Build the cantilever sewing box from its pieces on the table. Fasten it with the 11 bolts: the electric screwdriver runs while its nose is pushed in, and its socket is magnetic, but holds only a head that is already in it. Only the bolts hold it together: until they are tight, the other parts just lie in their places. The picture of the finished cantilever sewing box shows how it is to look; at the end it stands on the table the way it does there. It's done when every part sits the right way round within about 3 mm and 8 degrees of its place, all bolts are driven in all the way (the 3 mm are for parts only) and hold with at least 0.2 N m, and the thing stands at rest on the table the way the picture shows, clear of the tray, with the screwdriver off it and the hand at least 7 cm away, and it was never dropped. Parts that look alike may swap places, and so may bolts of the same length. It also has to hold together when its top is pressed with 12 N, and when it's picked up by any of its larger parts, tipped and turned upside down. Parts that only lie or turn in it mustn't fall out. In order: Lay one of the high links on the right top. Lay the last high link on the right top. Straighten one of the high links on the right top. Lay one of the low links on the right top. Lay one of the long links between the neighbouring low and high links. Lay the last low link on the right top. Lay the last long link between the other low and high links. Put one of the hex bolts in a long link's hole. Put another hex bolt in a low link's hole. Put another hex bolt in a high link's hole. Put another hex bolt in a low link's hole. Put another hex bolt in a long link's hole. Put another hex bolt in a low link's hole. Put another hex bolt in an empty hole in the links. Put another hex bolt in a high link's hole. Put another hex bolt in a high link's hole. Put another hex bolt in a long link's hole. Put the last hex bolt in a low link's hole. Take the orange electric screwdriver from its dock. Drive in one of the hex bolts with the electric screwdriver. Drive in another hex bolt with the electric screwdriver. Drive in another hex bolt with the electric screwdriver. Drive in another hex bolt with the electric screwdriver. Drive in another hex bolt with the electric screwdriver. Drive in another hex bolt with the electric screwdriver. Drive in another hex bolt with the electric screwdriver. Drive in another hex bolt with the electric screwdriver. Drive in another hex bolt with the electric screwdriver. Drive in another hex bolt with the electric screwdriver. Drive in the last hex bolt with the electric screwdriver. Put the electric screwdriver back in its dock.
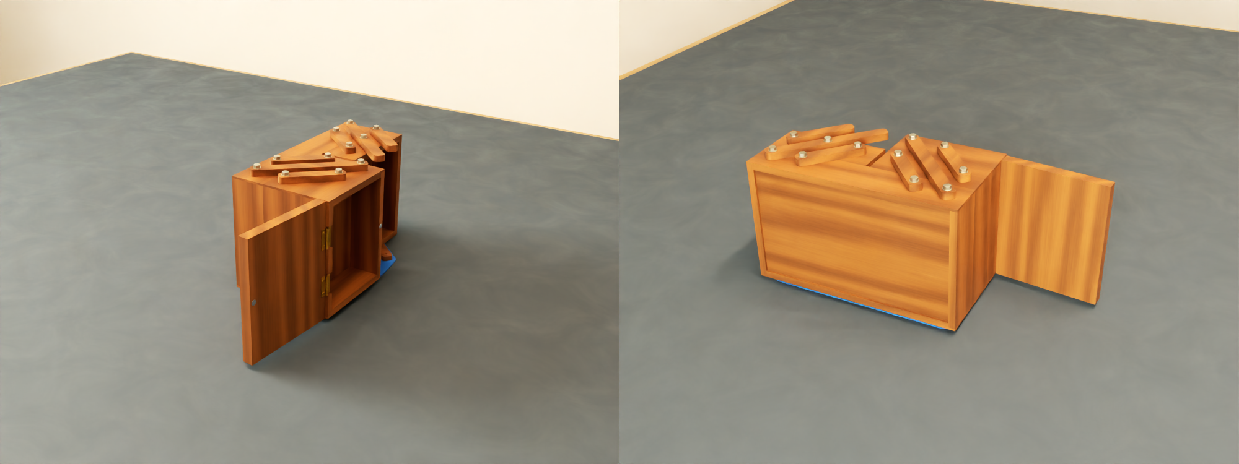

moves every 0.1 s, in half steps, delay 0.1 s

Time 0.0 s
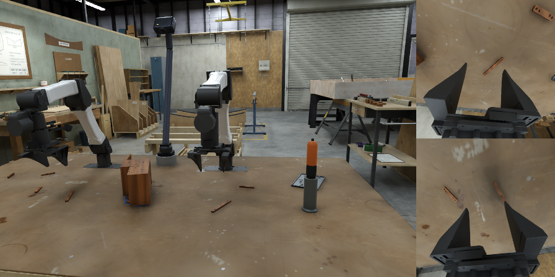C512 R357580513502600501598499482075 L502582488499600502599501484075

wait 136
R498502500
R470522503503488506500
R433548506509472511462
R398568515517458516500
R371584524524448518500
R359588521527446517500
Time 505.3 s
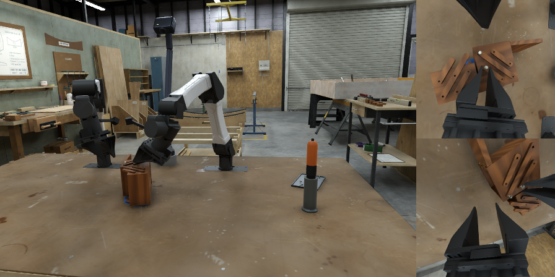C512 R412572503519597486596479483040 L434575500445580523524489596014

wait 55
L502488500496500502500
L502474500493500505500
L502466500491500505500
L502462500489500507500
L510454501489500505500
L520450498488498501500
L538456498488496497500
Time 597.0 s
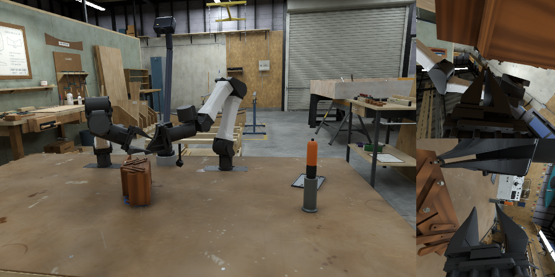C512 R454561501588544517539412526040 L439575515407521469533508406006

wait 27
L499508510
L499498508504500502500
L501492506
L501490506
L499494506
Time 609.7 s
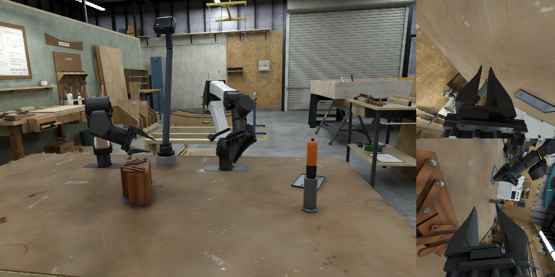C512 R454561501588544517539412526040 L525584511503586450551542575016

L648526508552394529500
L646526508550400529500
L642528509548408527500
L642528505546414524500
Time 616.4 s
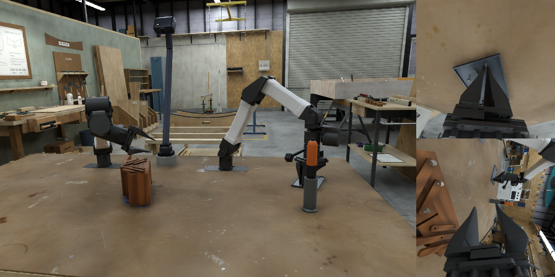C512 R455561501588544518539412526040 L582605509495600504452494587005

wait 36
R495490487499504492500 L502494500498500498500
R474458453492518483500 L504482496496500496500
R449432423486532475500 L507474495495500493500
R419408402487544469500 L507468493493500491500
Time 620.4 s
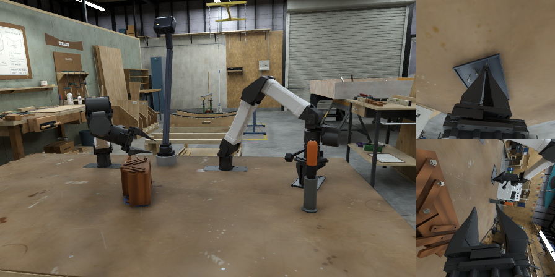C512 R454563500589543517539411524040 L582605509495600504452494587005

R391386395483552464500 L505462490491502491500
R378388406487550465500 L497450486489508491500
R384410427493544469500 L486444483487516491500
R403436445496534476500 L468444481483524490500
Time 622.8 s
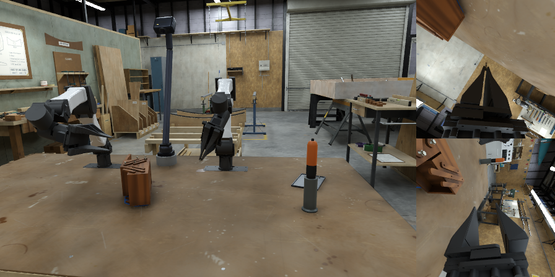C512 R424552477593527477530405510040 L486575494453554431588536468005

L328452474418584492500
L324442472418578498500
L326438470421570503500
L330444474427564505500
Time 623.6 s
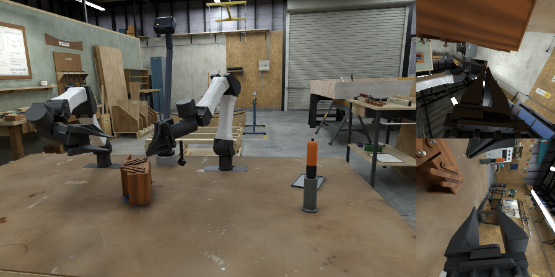C512 R424552477593527477530405510040 L439570491414523455546500411005

L449532503484518501500
L474532504
L488526503492508499500
L493524505496506500500
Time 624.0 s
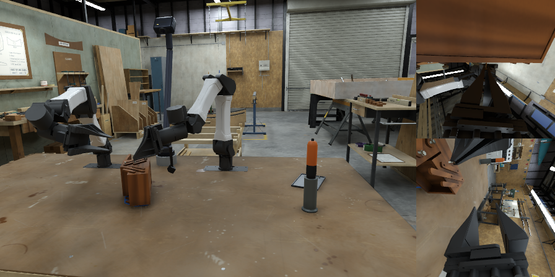C512 R424552477593527477530405510040 L434574491411521459541496409005

L495524508
hold
hold
L497516508
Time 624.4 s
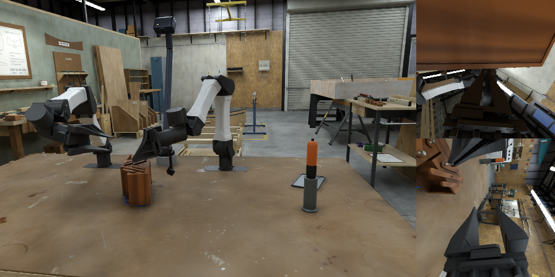C512 R424552477593527477530405510040 L433575491411521459541496409005

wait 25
L499514506498502498500
L502506502496502496500
L502502500494502495500
hold
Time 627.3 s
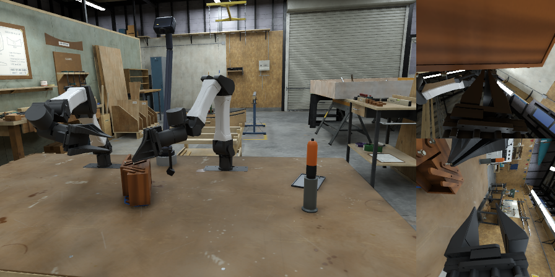C512 R424552477593527477530405510040 L433575491411520459541495409005

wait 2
L502508502498502496500
L502518502501502494500
L500524502503502494500
L500524500505500494500
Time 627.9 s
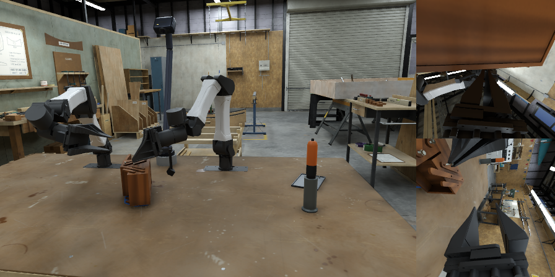C512 R424552477593527477530405510040 L433575490411521459540493409005

L500524498504498496500
L503524492505496494500
L500520496504498496500
L496518504504504498500
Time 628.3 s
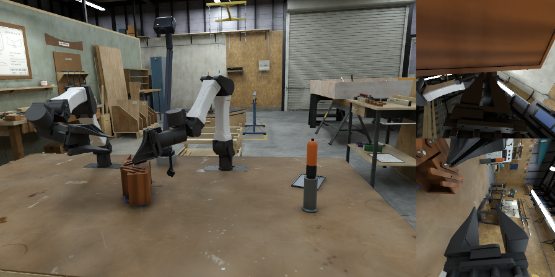C512 R424552477593527477530405510040 L433577490411522459541494409005

L493516509504506498500
hold
L498512504502504498500
L503514494502496498500
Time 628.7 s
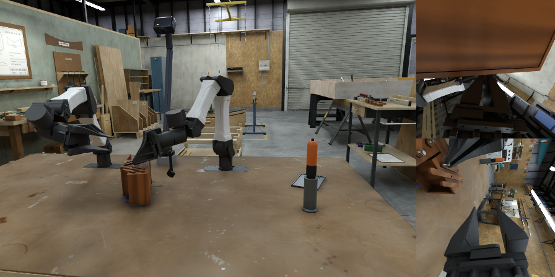C512 R424552477593527477530405510040 L433577490411522460540494409005

L507514491500494496500
L505516490
L502516496502496496500
L497514506504504498500
L497516508504506498500
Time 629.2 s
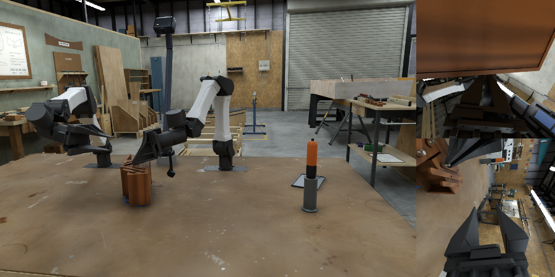C512 R424552477593527477530405510040 L434577490412522459541494409005

L499520506506502497500
L502524504
hold
L502522502
hold
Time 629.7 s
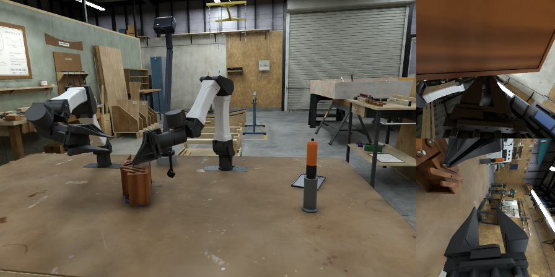C512 R424552477593527477530405510040 L434578490411523459541495409005

L502518502504500496500
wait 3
L502516502
L500506500502500498500
L500498498500500500514
L500496498498500502508
hold
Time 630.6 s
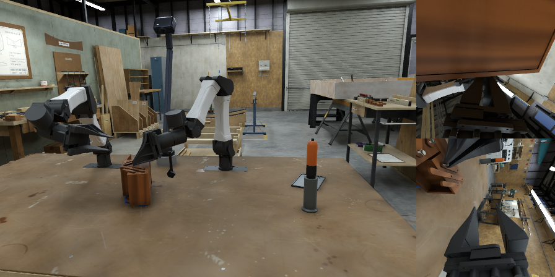C512 R424552477593527477530405510040 L434578490412523459541495409018

hold
hold
hold
hold
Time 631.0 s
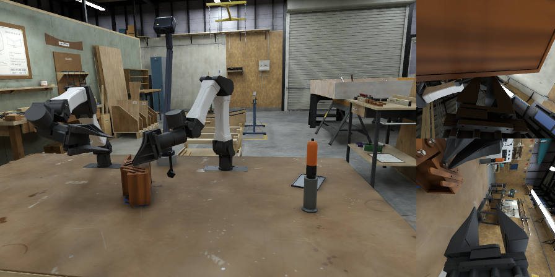C512 R424552477593527477530405510040 L434578490412523459541495409013

hold
hold
hold
hold
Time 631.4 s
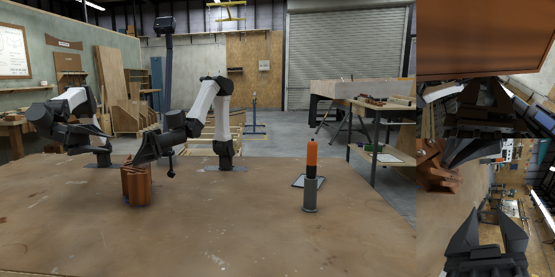C512 R424552477593527477530405510040 L434578490412523459541495409013

hold
hold
hold
hold
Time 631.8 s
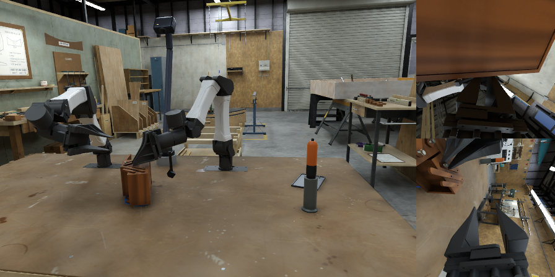C512 R424552477593527477530405510040 L434578490412523459541495409013

hold
hold
hold
hold
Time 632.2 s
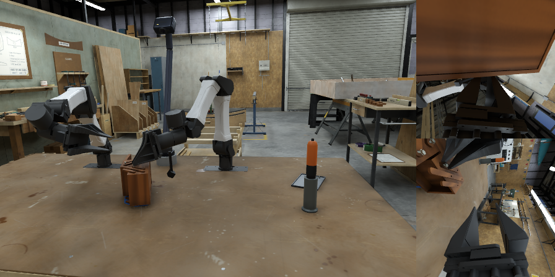C512 R424552477593527477530405510040 L434578490412523459541495409013

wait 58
L498494498
L500484498496500504500
L500470498493500505500
L502462498491500505500
L502458500
L504458504496500504500
L511470509502500496500
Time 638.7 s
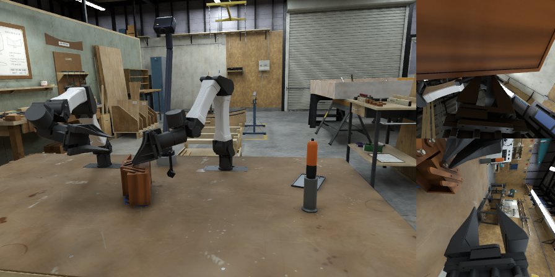C512 R424552476594527477530405510040 L434575490411521459541494409013

L541492512509492487500
L577512513516484477500
L615516519517476473500
L650522526519468470503
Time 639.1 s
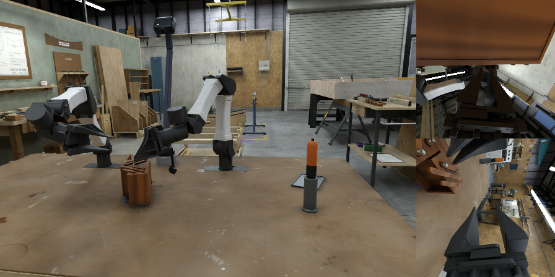C512 R424552476594527477530405511040 L439574491414526457544495410013

L671538540523464466500
L682554553530462463500
L681562559534460461494
L679568565538456459500
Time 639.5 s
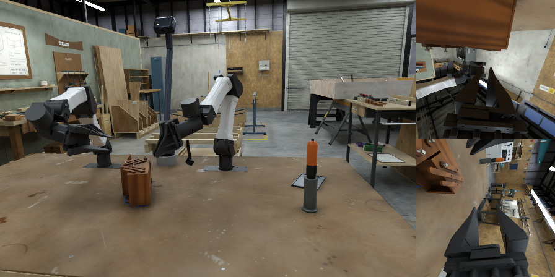C512 R424552476594527477530405511040 L462573494426537444559494419010

L677556563538454461500
L673542560536452463500
L673538558538448463500
L674536556539446466500
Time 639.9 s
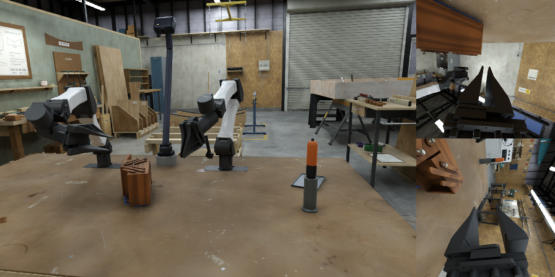C512 R424552476594527477530405511040 L482576499443550435573495432010

L668534556543444466500
L664530553545444468500
L662526553545442472500
L660522553547442474500
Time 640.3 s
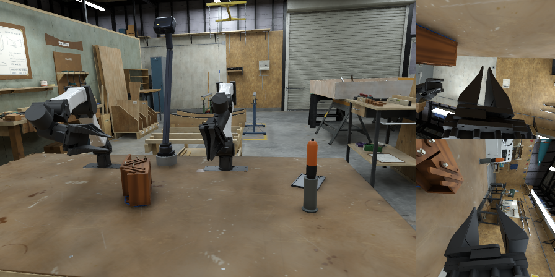C512 R424552476594527477530405511040 L507580505473569433590494457010

L660522551548442478500
L658520551550442483500
L656518551551446487500
L652516550551448491500
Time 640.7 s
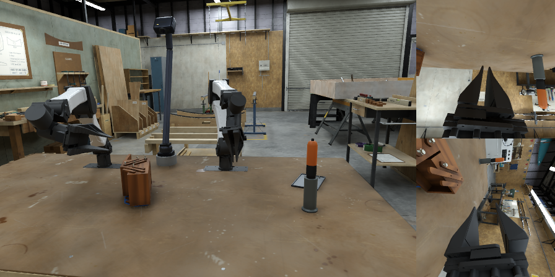C512 R424552476594527477530405511040 L527583509495582443598494483010

L650516550551452495500
L646518548550454499500
L644518548550458505500
L644520548549462509500
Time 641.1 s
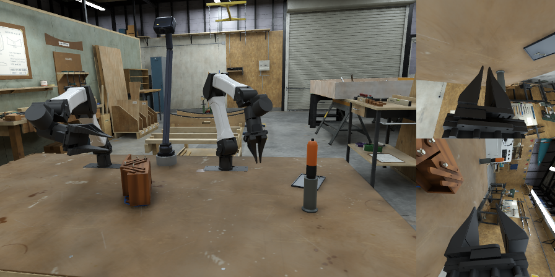C512 R424552476594527477530405511040 L551586515509594466599495511010

L644520550547466512500
L644520552545468514500
L644524554543472518500
L642526553540476520500
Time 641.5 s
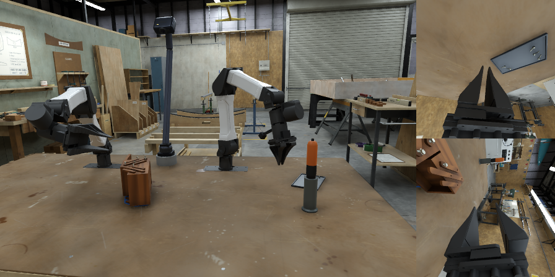C512 R424552476594527477530405511040 L570589520507598484596497528010

L642532547536478519500
L638538545530482519500
L623542536525484516500
L608544526517488512500
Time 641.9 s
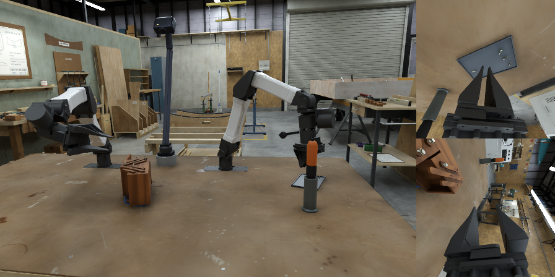C512 R424552476594527477530405511040 L594594524501600498591500542010

L585546516511492507500
L565544510508496503500
L535544511508500505500
L513542513509502507500
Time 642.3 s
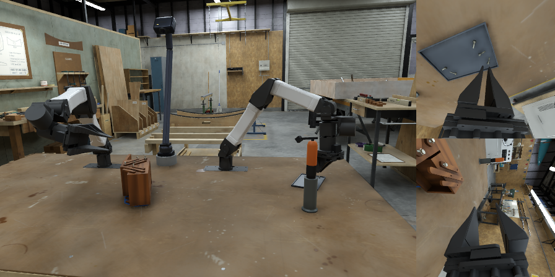C512 R424552476594527477530405511040 L605600525498600502588501547010

L501536514
L499530514507502507500
hold
hold
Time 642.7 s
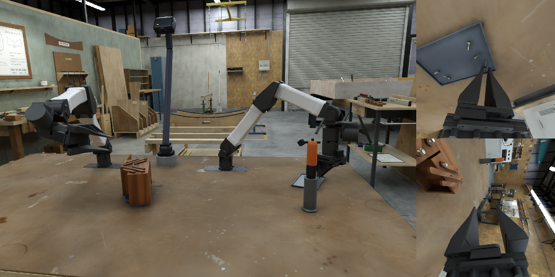C512 R424552476594527477530405511040 L605603526497600503588502547010

hold
hold
hold
hold
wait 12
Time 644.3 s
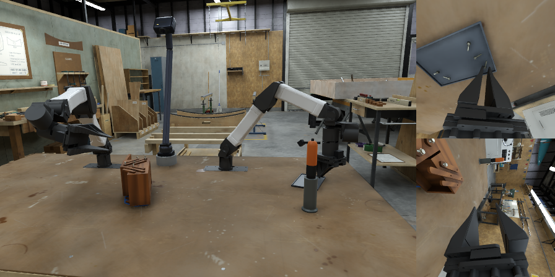C512 R424552476594527477530405511040 L605603526496600503589502546010

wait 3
L501516508504504504500
L500508500498506504500
L501500494496508504500
L501500492494508503500
hold
hold
L500502496
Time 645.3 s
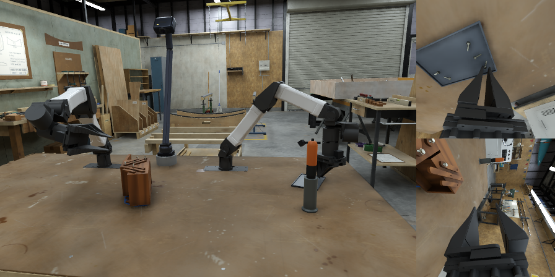C512 R424552476594527477530405511040 L605603525496600502590503544010

L498512498499502506500
L498522500501502506500
L498524502503500506500
L498526504505500507500
L498526504
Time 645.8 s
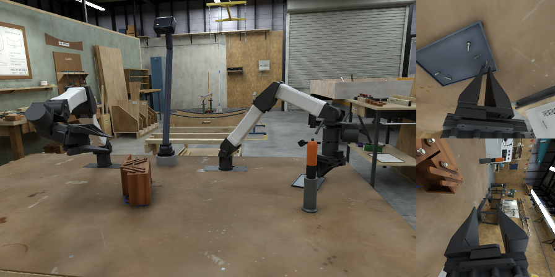C512 R424552476594527477530405511040 L605604525495600502590504544010

L498522504
L498520504503500506500
L498522504
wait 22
L500512500502500502500
L502500498500500500489
L504498498
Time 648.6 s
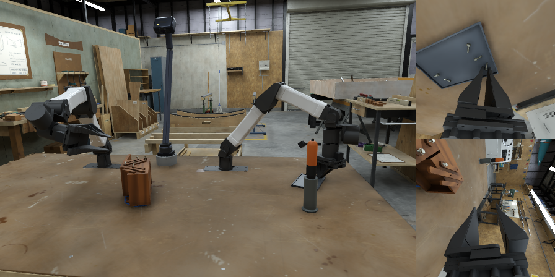C512 R424552476594527477530405511040 L604605526494600503589504544010

L502498498
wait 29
L502496498
L504484496498500498500
L507472495497500494500
L509466495495500491500
L507464495
L498458496493496493500
L489452493491494493500
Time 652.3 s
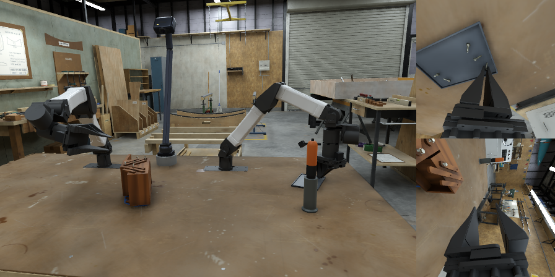C512 R424552476594527477530405511040 L605604526495600503590504544006

L480444478485496489500
L464440460479500484500
L432438452474506481500
L401440443470510481500
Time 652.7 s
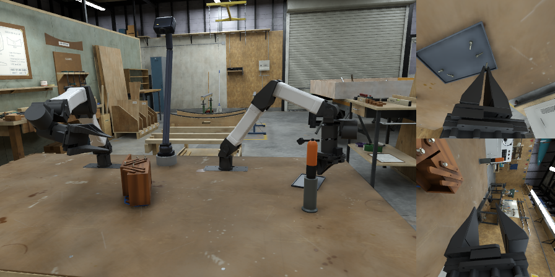C512 R424552476594527477530405511040 L601598524499600499590501544006

L373444440466516481500
L357448444463518483500
L352456448459520482500
L350464448457522484500
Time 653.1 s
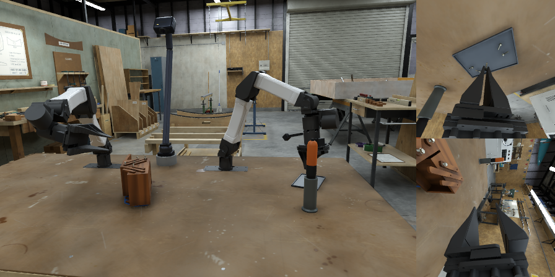C512 R424552476594527477530405511040 L581591518506599486594499534006

L348470448455524488500
L346472448453528492500
L346470448450532495500
L346470448448536497500
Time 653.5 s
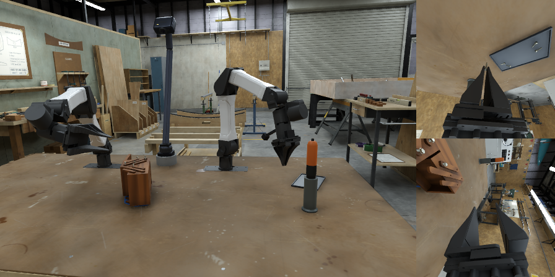C512 R424552476594527477530405511040 L559588513508594467598498519006

L344468445446540501500
L340468445445544505500
L336464445445548511500
L334462444444552515500
